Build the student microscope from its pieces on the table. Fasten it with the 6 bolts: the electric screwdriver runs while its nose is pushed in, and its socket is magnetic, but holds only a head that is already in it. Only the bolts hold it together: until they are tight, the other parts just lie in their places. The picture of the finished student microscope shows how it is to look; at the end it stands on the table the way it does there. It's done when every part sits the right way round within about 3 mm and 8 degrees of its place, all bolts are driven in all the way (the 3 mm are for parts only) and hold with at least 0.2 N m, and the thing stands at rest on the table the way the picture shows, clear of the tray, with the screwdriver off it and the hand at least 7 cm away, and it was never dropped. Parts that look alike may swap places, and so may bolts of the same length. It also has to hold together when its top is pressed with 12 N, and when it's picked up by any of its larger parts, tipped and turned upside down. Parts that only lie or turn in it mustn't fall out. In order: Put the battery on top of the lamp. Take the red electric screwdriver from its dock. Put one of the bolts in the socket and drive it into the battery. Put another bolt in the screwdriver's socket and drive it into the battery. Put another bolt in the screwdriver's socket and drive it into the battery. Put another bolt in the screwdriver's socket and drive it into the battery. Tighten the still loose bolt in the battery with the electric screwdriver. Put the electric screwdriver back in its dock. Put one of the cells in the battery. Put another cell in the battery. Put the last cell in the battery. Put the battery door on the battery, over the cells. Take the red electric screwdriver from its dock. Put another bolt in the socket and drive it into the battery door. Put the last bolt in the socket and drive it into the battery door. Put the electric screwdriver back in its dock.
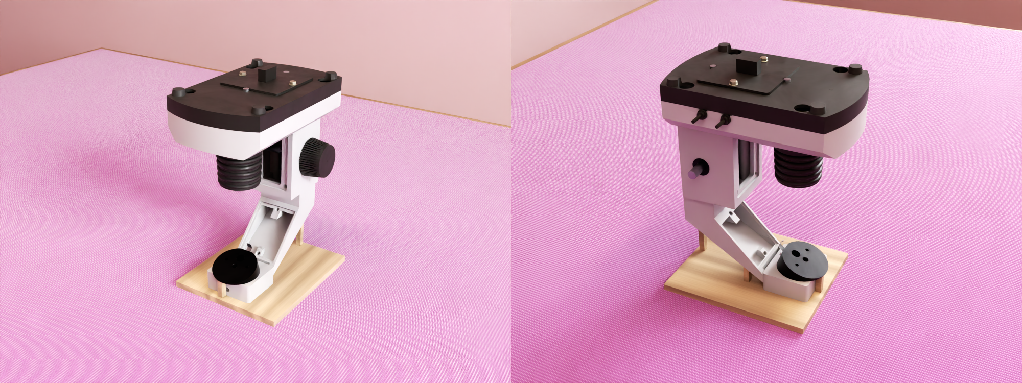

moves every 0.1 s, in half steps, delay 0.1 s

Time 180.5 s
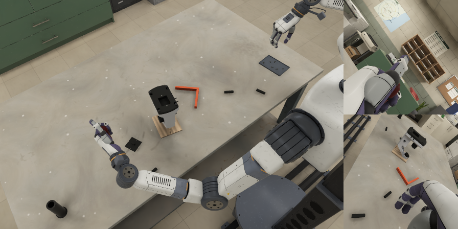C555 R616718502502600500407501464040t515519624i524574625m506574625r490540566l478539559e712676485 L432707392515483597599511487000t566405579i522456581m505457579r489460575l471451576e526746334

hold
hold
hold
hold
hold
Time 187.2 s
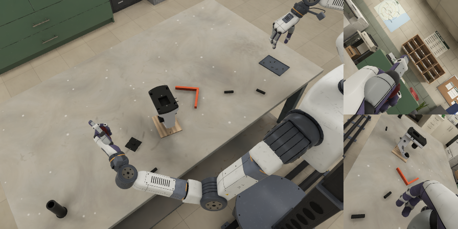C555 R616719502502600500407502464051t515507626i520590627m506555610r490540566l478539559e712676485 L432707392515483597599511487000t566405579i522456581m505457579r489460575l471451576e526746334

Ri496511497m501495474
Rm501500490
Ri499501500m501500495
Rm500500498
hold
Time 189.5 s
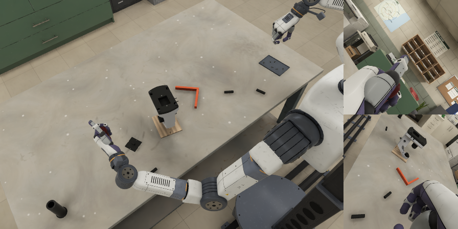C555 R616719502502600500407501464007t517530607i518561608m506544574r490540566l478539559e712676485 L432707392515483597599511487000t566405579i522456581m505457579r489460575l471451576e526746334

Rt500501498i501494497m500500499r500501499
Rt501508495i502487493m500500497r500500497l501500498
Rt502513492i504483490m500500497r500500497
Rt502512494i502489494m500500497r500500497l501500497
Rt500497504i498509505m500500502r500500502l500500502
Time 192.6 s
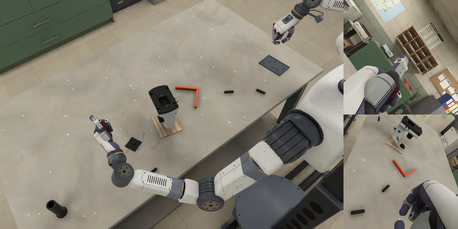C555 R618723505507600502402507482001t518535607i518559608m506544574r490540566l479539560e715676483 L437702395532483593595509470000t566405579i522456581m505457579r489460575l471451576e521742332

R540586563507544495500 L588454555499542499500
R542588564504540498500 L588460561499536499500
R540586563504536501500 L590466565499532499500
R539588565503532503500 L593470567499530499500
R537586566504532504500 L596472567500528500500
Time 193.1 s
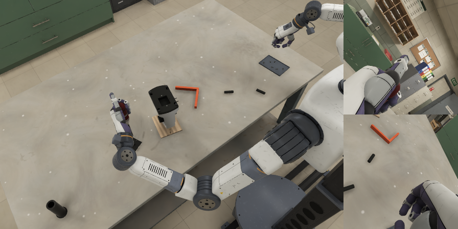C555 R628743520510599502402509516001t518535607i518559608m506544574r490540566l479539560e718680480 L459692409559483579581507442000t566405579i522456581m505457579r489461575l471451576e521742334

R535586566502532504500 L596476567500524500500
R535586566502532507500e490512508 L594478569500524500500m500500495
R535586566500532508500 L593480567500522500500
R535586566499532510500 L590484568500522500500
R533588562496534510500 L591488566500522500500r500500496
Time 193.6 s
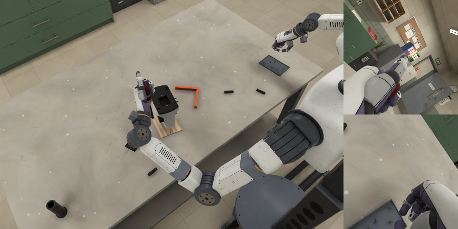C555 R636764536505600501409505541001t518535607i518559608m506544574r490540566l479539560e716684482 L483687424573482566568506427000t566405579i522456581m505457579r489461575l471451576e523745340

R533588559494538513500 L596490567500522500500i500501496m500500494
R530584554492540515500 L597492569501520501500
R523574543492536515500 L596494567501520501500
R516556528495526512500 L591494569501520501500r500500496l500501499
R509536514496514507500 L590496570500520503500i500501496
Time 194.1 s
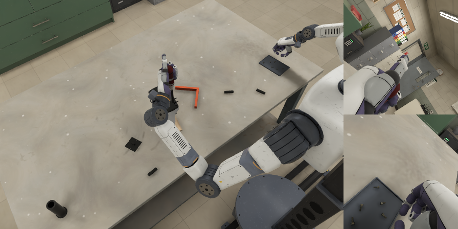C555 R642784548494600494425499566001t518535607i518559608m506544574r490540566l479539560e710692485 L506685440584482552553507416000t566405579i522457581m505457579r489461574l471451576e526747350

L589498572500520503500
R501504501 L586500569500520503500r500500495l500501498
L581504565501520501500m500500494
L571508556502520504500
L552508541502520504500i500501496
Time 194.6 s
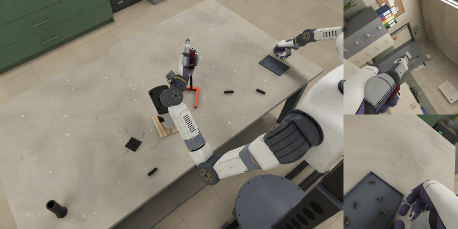C555 R643787549492599493427499569001t518535607i518559608m506544574r490540566l479539560e709694485 L527685456591482536538509408000t566405579i522457580m505458578r489462574l471452576e529748363

L532504524502516504500
L513502509
L501500501500502503500
Li500501496
L500498500
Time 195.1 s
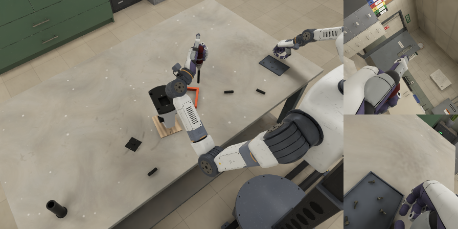C555 R643787549492599493427499569001t518535607i518559608m506544574r490540566l479539560e709694485 L532686460595484528530511405000t566405579i522457580m505458578r489462574l471452576e529747367

hold
Lm500500494
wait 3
Ll500501498
hold
hold
Li500501496
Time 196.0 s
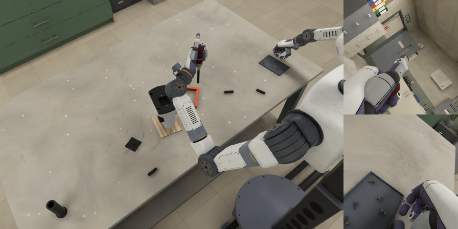C555 R643787549492599493427499569001t518535607i518559608m506544574r490540566l479539560e709694485 L532686460595484528530511405000t566405579i522458580m505459578r489462573l471453575e529747367

Lr499500495
hold
hold
Li500501496m500500494
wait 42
R491506495501502501500
R481512488501504501500
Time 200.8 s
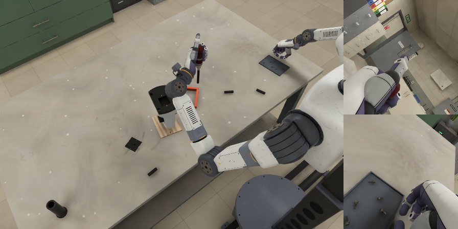C555 R643787549492599493427499569001t518535607i518559608m506544574r490540566l479539560e709694485 L532686460595484528530511405000t566405579i522458580m505459578r488463573l471453575e529747367

R475518483500504500500
R474518484500504500500e481492512
R479520487
R488518492500502500500
R498518496
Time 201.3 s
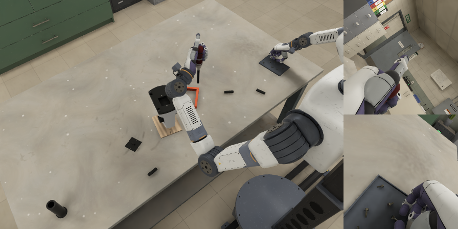C555 R637791546491599494429498571001t518535607i518559608m506544574r490540566l479539560e705694487 L532686460595484528530511405000t566405579i522458580m505459577r488463573l471453575e529747367

R500514497
hold
hold
Rt500501501i500498501
Rt500502500i500498500r500500499
R500506500t500505498i500496498m500500497r500500497l500500497
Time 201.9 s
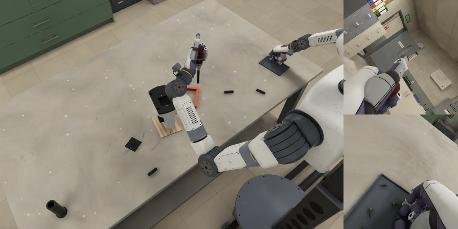C555 R637792546491599494430498571000t518536606i518558608m506543574r490540566l479539560e705694487 L532686460595484528530511405000t566405579i522458580m505459577r488463573l471453575e529747367

Ri501496498
Rm500500497r500500497
Ri500499500m500500497r500500497l501500498
Rt500501500i500499500m500500497r500500497l501501498
Rt500502500i500499500m500500497r500500497l501501498
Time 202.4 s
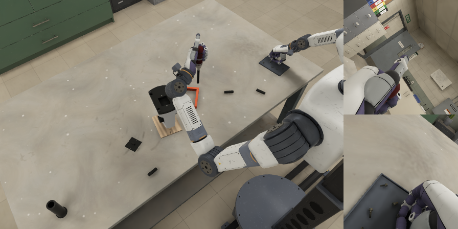C555 R637793546491599494430498571000t518540604i519555606m506543570r490540562l479539556e704695487 L532686460595484528530511405000t566405579i522458580m505459577r488463573l471453575e529747367

Rm500500497r500500497l500500498
R503504500i500498500m500500497l500500498
Rm500500497r500501497l500500498
Rm500500497l500501498
Rt500502500m500501498
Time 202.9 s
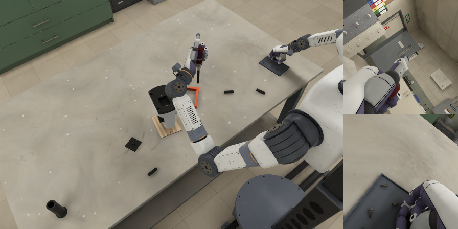C555 R637793546491599494430498571000t518541604i519554606m506544565r490540558l479540553e705695487 L532686460595484528530511405000t566405579i522458580m505459577r488463573l471453575e529747367

Rr499501499
Rm500501499l500501499
R503502500r499501499
R503498500i500497499r500502499
R503494500
Rt501503499
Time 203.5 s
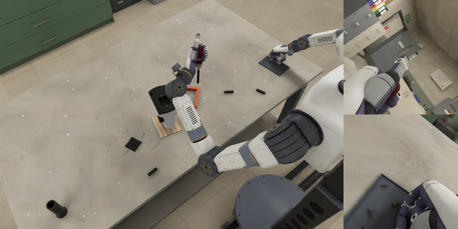C555 R637792546491599494430498571000t518541605i519554607m506545563r490543556l478542551e705694487 L532686460595484528530510405000t566405579i522458580m505459577r488463573l471453575e529747367

R500494500
hold
Rt500503499
Ri501497499
hold
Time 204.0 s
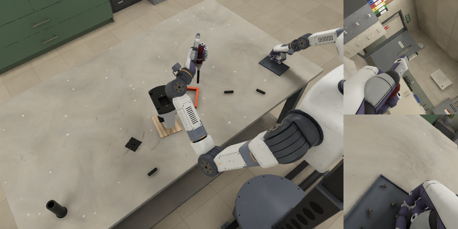C555 R637792546491599494430498571000t518541605i519554607m506545563r490543556l478542551e705694487 L532686460595484528530511405000t566405579i522458580m505459577r488463573l471453575e529747367

Ri501496498
Rt500504498
hold
hold
Rt500503498
R501492499t500503499i500497499m500500501
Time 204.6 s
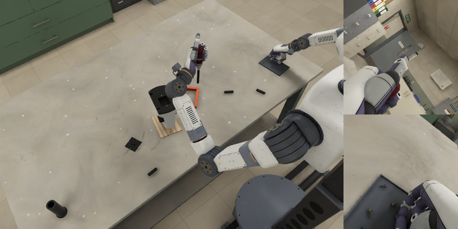C555 R637792546491599494430498571000t518541605i519554607m506545563r490543556l478542551e705694487 L532686460595484528530511405000t566405579i522458580m505459577r488463573l471453575e529747367

R500484497t500502499r500500501l500500501
R501474499i500498499m500500502r500499502l500499502
R500472500m500500502
R501480499m500499503r500499502
Rl501500501
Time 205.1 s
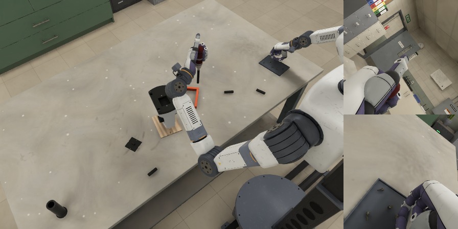C555 R637787545491599494430498571000t518541606i519554608m506544565r490542558l478541553e707691487 L532686460595484528530511405000t566405579i522458580m505459577r488463573l471453575e529747367

hold
Rm500500501r500500501l501500501
Rt500501499
R500500500m500500501r500500501l500499501
hold
hold
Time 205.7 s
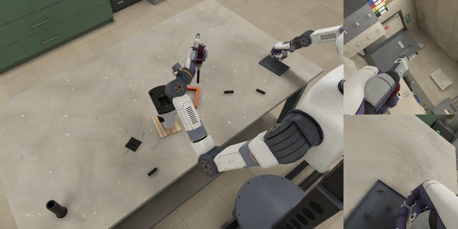C555 R637787545491599494430498571000t517541606i519554607m507543567r490542560l479540554e707691486 L532686460595484528530511405000t566405579i522458580m505459577r488463573l471453575e529747367

hold
hold
hold
hold
Rm500500501
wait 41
Li500501496
hold
hold
hold
hold
R497494497499502501500
R491480495496506504500
R478464483491512510500
R459454465484518518500
R439454448480520522500
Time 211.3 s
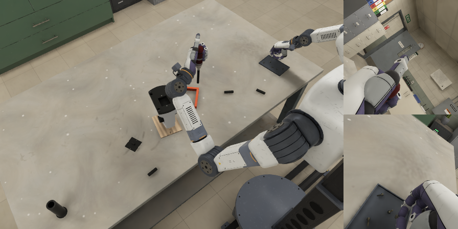C555 R634782543486599491434498575000t517541606i519554607m507543568r490542560l479540554e709688486 L532686460595484528530510405000t566405579i522458580m505459577r488463573l471453575e529747367

R429458436480518525500
R423462430483514525500e503492500
R420466431483512525500
R414468431484510523500
R416472429484508523500
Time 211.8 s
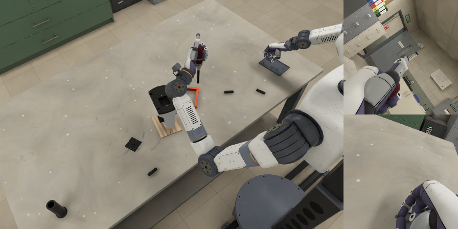C555 R616772528465592480444497583000t517541606i519554607m507543568r490542560l479540554e710688486 L532686460595484528530510405000t566405579i522458580m505459577r488463573l471453575e529747367

R416472432487506523500
R417474436487504523500
R415476439487504523500
R419478440487502523500
R422480440487502523500
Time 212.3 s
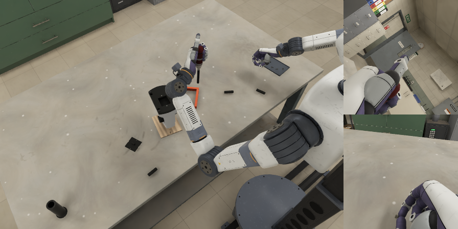C555 R595766512448581472448496586000t517541606i519554607m507543568r490542560l479540554e706697486 L532686460595484528530511405000t566405579i522458580m505459577r488463573l471453575e529747367

R422480440489500525500
R422480440489500525500
R422480440489500525500
R422480440487500523500e461562486
R419482440486498525500
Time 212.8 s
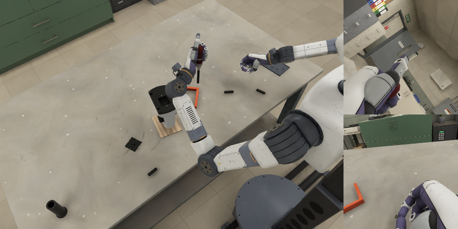C555 R575760498434566465449495586000t517541606i519554607m507543568r490542560l479540554e698712484 L532686460595484528530511405000t566405579i522458580m505459577r488463573l471453575e529747367

R418482439486498528500
R418486439486498528500
R419486440485496529500
R418484439482494532500
R419484438481494534500
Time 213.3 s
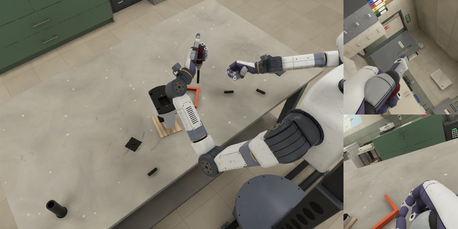C555 R555756483422545456448494585000t517541606i519554607m507543568r490542560l479540554e685730477 L532686460595484528530511405000t566405579i522458580m505459577r488463573l471453575e530746367

R416482438479492535500
R416482441479492535500
R421484447479492535500
R428486451479490535500
R437488459478490534500
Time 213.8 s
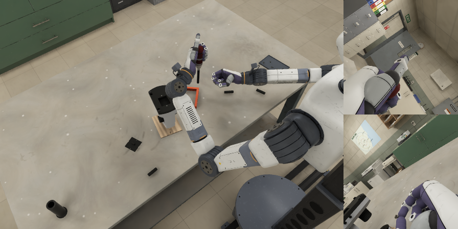C555 R535750469417513445444493583000t517541606i519554607m507543568r490542560l479540554e668744466 L532686460595484528530511405000t566405579i522458580m505459577r488463573l471453575e530746367

R443488462478488534500e430526467
R449490467476488532500
R455492470476486532500
R460494475476486532500
R466494478478488531500
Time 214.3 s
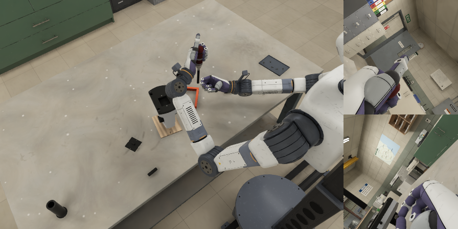C555 R522747460425479438438492578000t517541606i519554607m507543568r490542560l479540554e651747460 L532686460595484528530510405000t566405579i522458580m505459577r488463573l471453575e529747367

R471492482483492522500
R478488486488494513500
hold
hold
hold
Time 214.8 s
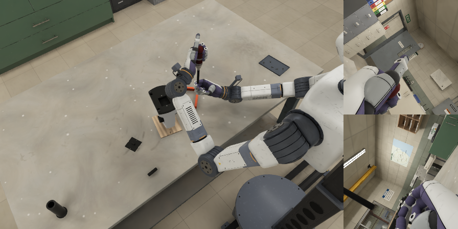C555 R517744457433462437434491575000t517541606i519554607m507543568r490542560l479540554e643747457 L532686460595484528530511405000t566405579i522458580m505459577r488463573l471453575e529747367

R500500500
hold
hold
hold
hold
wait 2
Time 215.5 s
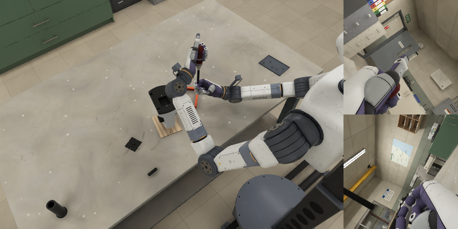C555 R517744457432463437435491575000t517541606i519554607m507543568r490542560l479540554e643747457 L532686460595484528530511405000t566405579i522458580m505459577r488463573l471453575e529747367

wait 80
Rt501502499i500499500
hold
hold
hold
Rt500502499
hold
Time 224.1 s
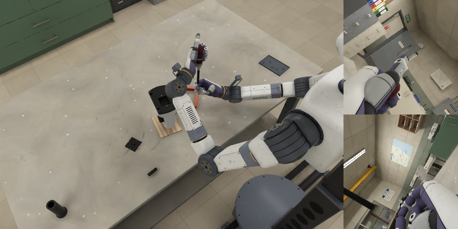C555 R517744457432463437435491575000t518541606i519554608m507543568r490542560l479540554e643747457 L532686460595484528530511405000t566405579i522458580m505459577r488463573l471453575e529747367

hold
hold
Ri500498499
hold
hold
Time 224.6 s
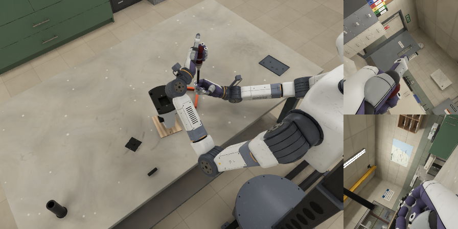C555 R517744457432463437435491575000t518541606i519554608m507543568r490542560l479540554e643747457 L532686460595484528530511405000t566405579i522458580m505459577r488463573l471453575e529747367

hold
hold
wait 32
R500500500499496501500
R500496500496488502500
R499492499494478503500
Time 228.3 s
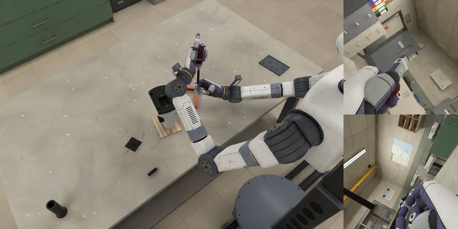C555 R517744457435461435432492573000t518541606i519554608m507543568r490542560l479540554e642746458 L532686460595484528530511405000t566405579i522458580m505459577r488463573l471453575e529747367

R499488499492470503500
R497486497490464502500
R497484497489462503500
R497484497489462503500
R498484496489462503500
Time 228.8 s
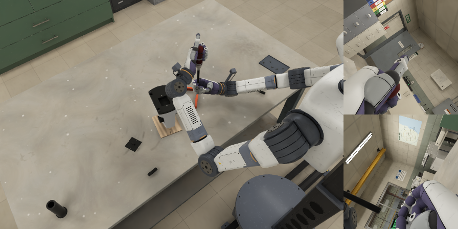C555 R517740456456454423415495552000t518541606i519554608m507543568r490542560l479540554e633737465 L532686460595484528530511405000t566405579i522458580m505459577r488463573l471453575e529747367

R497484494490464502500
R496484496490466502500
R497484497493474502500
R499482499496484502500t500501500
R500484497
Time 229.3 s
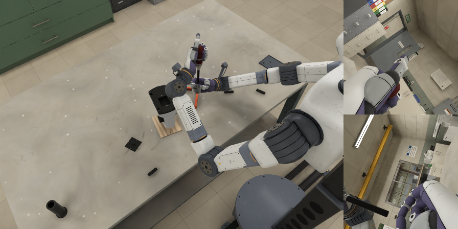C555 R517736455476448418405496531000t518541606i519554608m507543568r490542560l479540554e623730465 L532686460595484528530511405000t566405579i522458580m505459577r488463573l471453575e529747367

hold
Rt500502499
hold
R500500500
hold
hold
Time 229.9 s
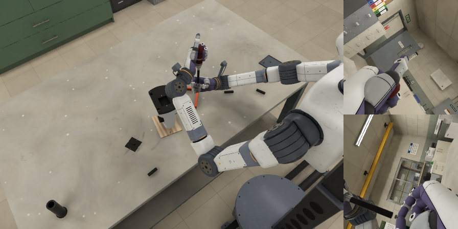C555 R517735455476448418405496530000t518541606i519554608m507543568r490542560l479540554e623730466 L532686460595484528530511405000t566405579i522458580m505459577r488463573l471453575e529747367

hold
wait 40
Rt499502499
hold
hold
Rt500502499
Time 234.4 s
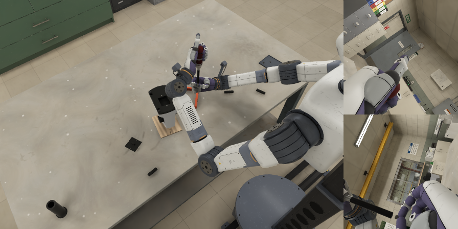C555 R518735455476448418405496530000t517541606i519554608m507543568r490542560l479540554e623730466 L532686460595484528530511405000t566405579i522458580m505459577r488463573l471453575e529747367

hold
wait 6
Rt501502499
hold
hold
hold
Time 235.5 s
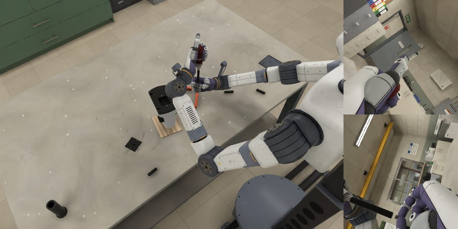C555 R518735455476448418405496530000t517541606i519554608m507543568r490542560l479540554e623730466 L532686460595484528530511405000t566405579i522458580m505459577r488463573l471453575e529747367

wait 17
R500498500
R500496500501502501500
R501492501504504501500
R501492501506504503500
R501492501
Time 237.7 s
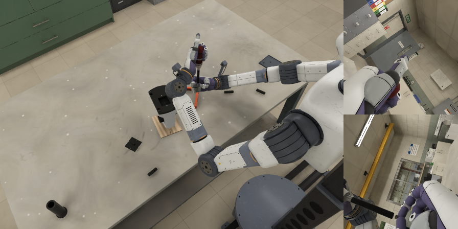C555 R517734455475449418405495532000t517541606i519554608m507543568r490542560l479540554e624730467 L532686460595484528530511405000t566405579i522458580m505459577r488463573l471453575e529747367

R500494500504502501500
hold
R499496499
R499498499503500497500
R499498499504500496500
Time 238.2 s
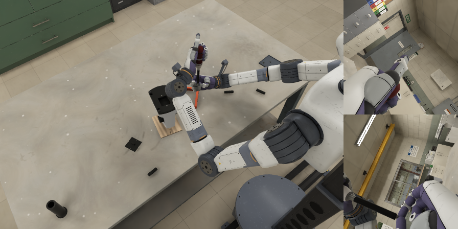C555 R517733455474451417406494533000t517541606i519554608m507543568r490542560l479540554e625730468 L532686460595484528530511405000t566405579i522458580m505459577r488463573l471453575e529746367

R499498499507500495500 Ll500501498
R501498499507500495500
R503496500508500494500
R501496501508500491500 Lr500500495
R501498501507500493500
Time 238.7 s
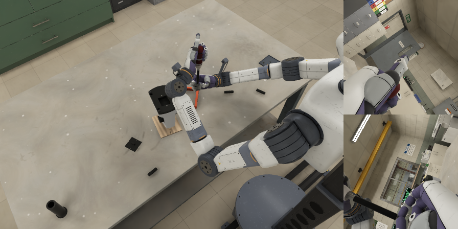C555 R517733455472456414405496532000t517541606i519554608m507543568r490542560l479540554e628728471 L532686460595484528530510405000t566405579i522458579m505459577r488463573l471454575e529746367

R501502501505500494500 Li500501496
R500506500
R500510500
R499518499
R499532499
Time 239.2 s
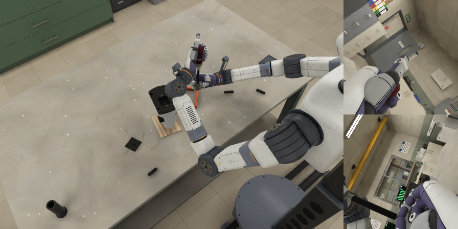C555 R517734455471460413405499532000t517541606i519554608m507543568r490542560l479540554e628728472 L532687460595484528530511405000t566405579i522458579m505460577r489463572l471454575e529746367

R499542499
R501546499
R500538497
R500494500
hold
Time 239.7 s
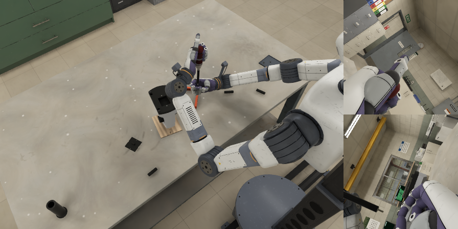C555 R517743454471460413405499532000t518542606i519553607m507543568r490542560l479540554e624730467 L532686460595484528530511405000t566405579i522458579m505460577r489463572l471454575e529747367

hold
hold
hold
hold
hold
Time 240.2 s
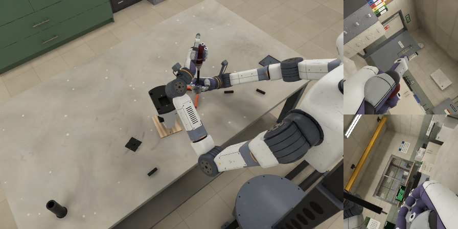C555 R517740455471460413405499532000t518542606i519553607m507543568r490542560l479540554e626729469 L532686460595484528530511405000t566405579i522458579m505460577r489463572l471454575e529747367

hold
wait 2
R500506500
R499518499
R500526497
hold
